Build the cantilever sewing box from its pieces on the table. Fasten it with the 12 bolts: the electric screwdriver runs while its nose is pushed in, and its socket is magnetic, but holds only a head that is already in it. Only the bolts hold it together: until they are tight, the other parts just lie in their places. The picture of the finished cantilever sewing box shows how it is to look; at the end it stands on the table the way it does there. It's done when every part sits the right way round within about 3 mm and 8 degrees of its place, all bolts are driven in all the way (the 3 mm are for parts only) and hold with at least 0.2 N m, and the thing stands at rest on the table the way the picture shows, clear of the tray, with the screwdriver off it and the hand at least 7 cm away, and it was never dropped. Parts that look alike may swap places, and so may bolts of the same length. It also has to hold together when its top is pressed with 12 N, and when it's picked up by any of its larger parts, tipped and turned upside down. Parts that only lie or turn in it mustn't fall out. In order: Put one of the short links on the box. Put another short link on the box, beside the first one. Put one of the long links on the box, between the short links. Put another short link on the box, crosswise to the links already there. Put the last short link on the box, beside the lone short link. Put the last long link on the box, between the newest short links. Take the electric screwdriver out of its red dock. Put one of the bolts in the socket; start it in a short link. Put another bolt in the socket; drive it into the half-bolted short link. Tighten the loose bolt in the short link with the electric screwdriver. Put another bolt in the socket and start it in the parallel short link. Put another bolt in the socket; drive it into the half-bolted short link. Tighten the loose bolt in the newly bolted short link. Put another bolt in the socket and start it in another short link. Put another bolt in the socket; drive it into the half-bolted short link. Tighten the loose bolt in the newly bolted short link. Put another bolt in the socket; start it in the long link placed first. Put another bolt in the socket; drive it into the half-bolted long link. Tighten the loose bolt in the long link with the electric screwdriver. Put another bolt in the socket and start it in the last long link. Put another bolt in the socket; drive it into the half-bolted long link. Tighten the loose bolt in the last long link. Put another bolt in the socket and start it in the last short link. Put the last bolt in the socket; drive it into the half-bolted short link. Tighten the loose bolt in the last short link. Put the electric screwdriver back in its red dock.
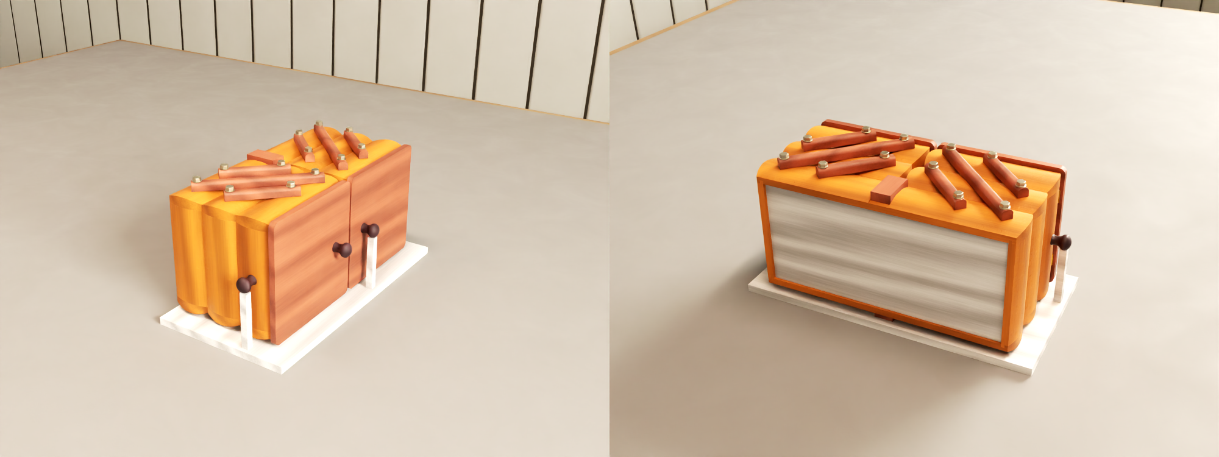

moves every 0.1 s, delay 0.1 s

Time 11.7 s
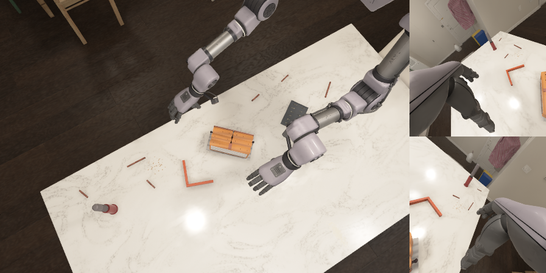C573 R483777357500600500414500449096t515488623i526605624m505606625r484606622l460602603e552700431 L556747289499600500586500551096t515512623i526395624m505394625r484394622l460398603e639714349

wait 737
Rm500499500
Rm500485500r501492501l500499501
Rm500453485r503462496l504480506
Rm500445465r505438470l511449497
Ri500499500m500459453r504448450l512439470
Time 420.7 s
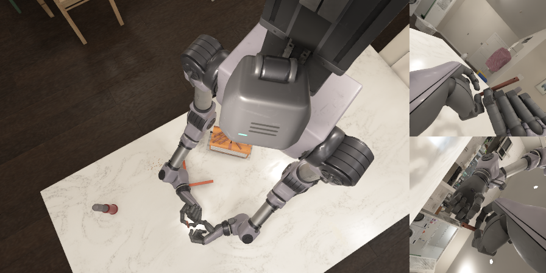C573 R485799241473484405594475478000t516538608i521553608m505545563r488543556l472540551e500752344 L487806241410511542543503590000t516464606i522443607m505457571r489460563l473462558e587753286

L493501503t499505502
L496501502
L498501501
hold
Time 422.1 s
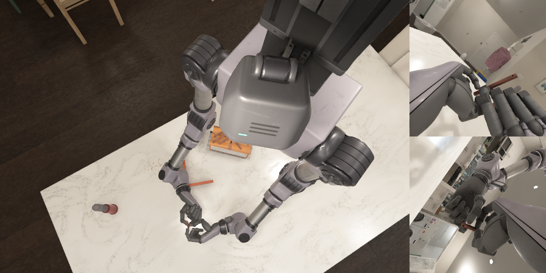C573 R485799241473484405594475478000t516538608i521553608m505545563r488543556l472540551e500752344 L484807242410512542543503590002t515466608i522441610m505457574r489460566l473462560e584753286

Lt500498500i500501499
Lt500498500
Lt500497500
Lt500496500
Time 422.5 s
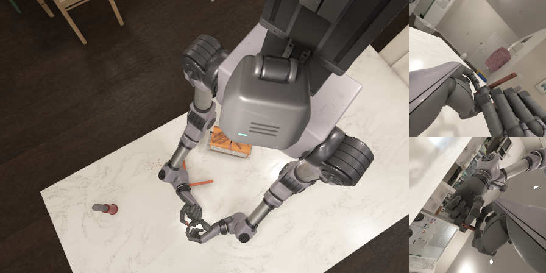C573 R485799241473484405594475478000t516538608i521553608m505545563r488543556l472540551e500752344 L484807242410512542543503590000t515463608i522443610m505457574r489460566l473462560e584753286

Ri499493496 Lt500500499i500501499
Lt501498498i500505498m500500499r500500499l500500498
Lt501495496i499508496m500500497r500500497
Lt501493496l500500497
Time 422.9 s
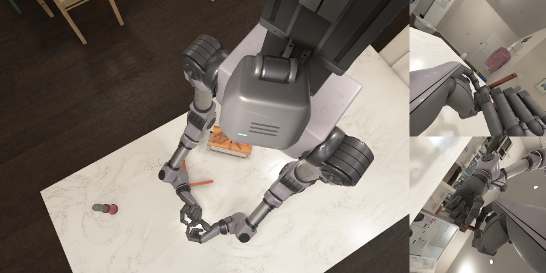C573 R485799241473484405594475478000t516538608i521553609m505545563r488543556l472540551e500752344 L484807242410512542543503590000t515461608i522443609m505457574r489460566l473462559e584753286

Li499507496m500500497r500500497
Lt501493497m500500497r500500497l500500498
Lm500500497l500500498
Lm500500497r500500497l500500498
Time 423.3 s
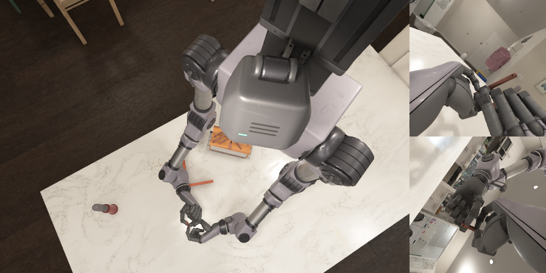C573 R485799241473484405594475478000t516538608i521553609m505545563r488543556l472540551e500752344 L484807242410512542543503590000t515461608i522444609m505457570r489460562l473462556e584753286

Lm500500497l500500498
Lm500500497r500499497l500499498
Lm500500497l500499498
Lr500499498l500499498
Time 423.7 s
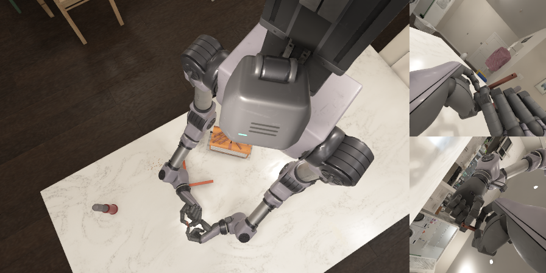C573 R485799241473484405594475478000t516538608i521553609m505545563r488543556l472540551e500752344 L484807242410512542543503590000t515461608i522444609m505457565r488459558l473462553e584753286

Lm500499498r500499498l500499498
Lr500499499
Rt501505498i500495497 Lm500499499r500499499l500499499
Rt500501499i500499499
Rt500499500i500501500
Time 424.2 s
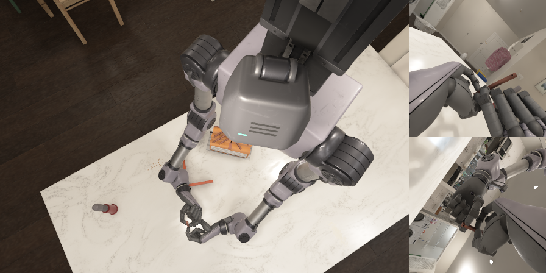C573 R485799241473484405594475478000t516538608i521553609m505545563r488543556l472540551e500752344 L484807242410512542543503590000t515461608i522444609m505455563r488458556l472460551e584753286

hold
Rt500499500i500501500
Rt500498500i500502500
Rt500496500i500504500
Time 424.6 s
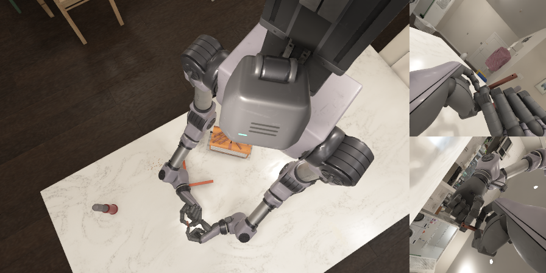C573 R485799241473484405594475478000t516537608i522554609m505545563r488543556l472540551e500752344 L484807242410512542543503590000t515461608i522444609m505455563r488457556l472460551e584753286

Li499508496
Rt500498500m500499504r500499504l500499503
Ri500502501m500498507r500499505l500499504
Rt500498501i500503501m500498507r500499506l500499505
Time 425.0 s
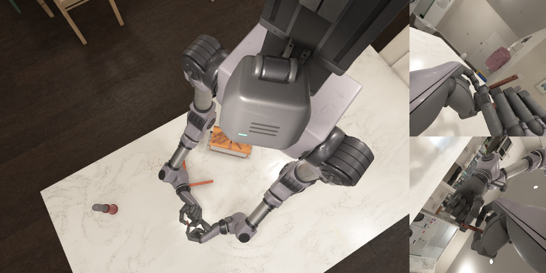C573 R485799241473484405594475478002t516534608i522558609m505544565r488542558l472540552e500752344 L484807242410512542543503590000t515461608i522444609m505455563r488457556l472460551e584753286

Rt500496501i501504501m500500506r500499505l500499505
Rm500501504r500499505l500499504
Ri500502500m500501503l500499503
hold
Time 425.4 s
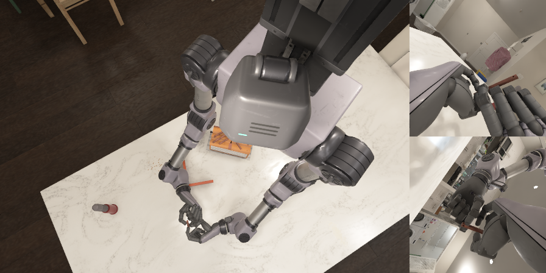C573 R485799241473484405594475478007t516530609i522562610m505543573r489541564l473538558e500752344 L484807242410512542543503590000t515461608i522444609m505455563r488457556l472460551e584753286

Rm500500501
Ri500501500
R501500501
R501500503
R502501507 L501499500500500499500
R502502511 L504499500499500498500
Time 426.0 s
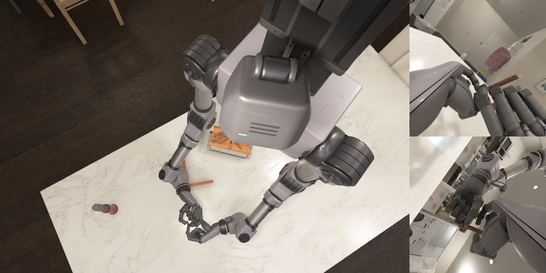C573 R485798241473484405594475478009t516530609i522563610m505543574r489541565l473538559e500752344 L484807242410512542543503590000t515461608i522444609m505455563r488457556l472460551e584753286

R503503516500500502500i500499500 L512499501497501495500
R502503519499500506500t500502500i500498500 L522498500494501491500
R499501520499499513500t500502499i500498499 L534495498492502486500
R493498518498498519500t500505498i500496498m500500498r500500499l500500499 L542494497490502483500
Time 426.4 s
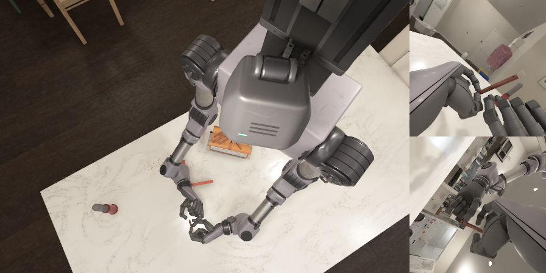C573 R486800247474483405595479478008t516530609i522563610m505543574r489541565l473538559e502753349 L489806242412520542544504590000t515461608i522444609m505455563r488457556l472460551e589753291

R488496515497498524500t501507497i500494497m500500497r500500497l500500497 L544492496488502481500
R485495513496498528500t501505499i500496499m500500497 L543491496488502480500
R484495513496497530500t501505499i500496499m500500497r500500497l500500498 L542492496488502480500
R483494514496497529500t500502500i500499500m500500497r500500497l500500498 L542494496488503481500
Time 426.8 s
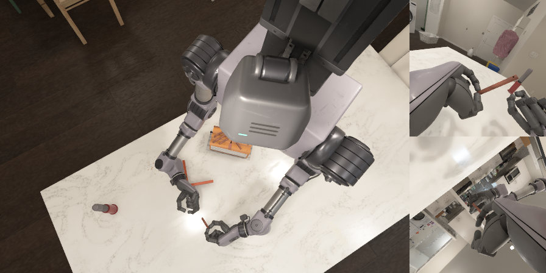C573 R482797255486470405597515481000t516537606i522557607m505543571r489541563l473538556e500753358 L510804240424552539549506587000t515461608i522444609m505455563r488457556l472460551e603749304

R482493514496496530500t500504499i500496499m500500497l500500498 L544494495488503480500
R482494514496496530500t500502500i500498500m500500497r500500497l500500498 L546495495488503480500
R481494513496495529500t500504499i500496499m500500497r500501497l500501498 L547496496488502480500
R480494513496494529500 L548497497488502479500
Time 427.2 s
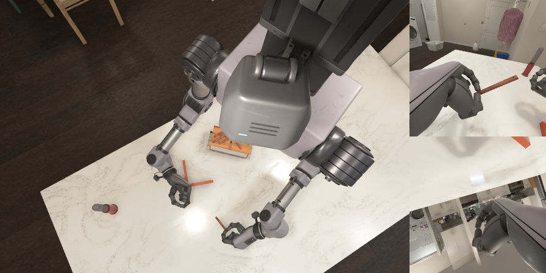C573 R476795260504464407585550485000t517540606i522554607m505544567r489541560l473538554e497752362 L526803238441574532553506584000t515461608i522445609m505455563r488457556l472460551e611746308

R481493512495494529500t500501500i500499500m500500501r500500501l500500501 L546498497488503479500
R482492512495493529500t499496502i500503502m500500506r500499505l500499504 L546498496488503479500
R483492512495493529500t499494503i500505503m500499507r500499506l500499505 L548498497488503479500
R483492512495492529500t499495502m500500506r500499506l500500505 L547499499488503480500
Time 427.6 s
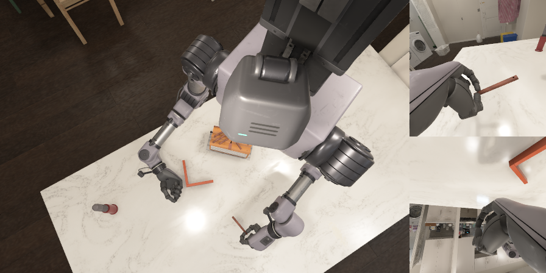C573 R469792267532466412554583488000t516539607i522554608m505543570r489540561l473538556e490751369 L550802235470594516558504581000t515461608i522445609m505455563r488457556l472460551e623739314

R484493512495492528500t500496501i500503501l500500503 L543499499489503481500i499508495
R483492511496491528500 L538499499490502483500
R484492512496490528500i500501500 L528499500493502487500
R484491512496490528500t500499500i500501500 L516499500496501492500t502493497
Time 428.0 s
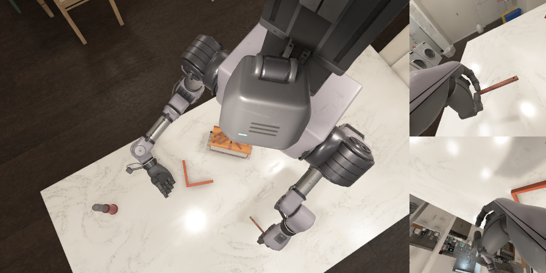C573 R463790271552476418523596487001t516535608i522558609m505543574r489540566l473538560e487750372 L566801234492600504561502579000t515461608i522445609m505455563r488457556l472460551e628735317

R484491513496489528500t500499500i500501500 L507500500498501496500
R484490513497489527500t500499500i500502500
R484490513497488527500t500499500 L500501500500500499500
R485490513497487527500t500498500
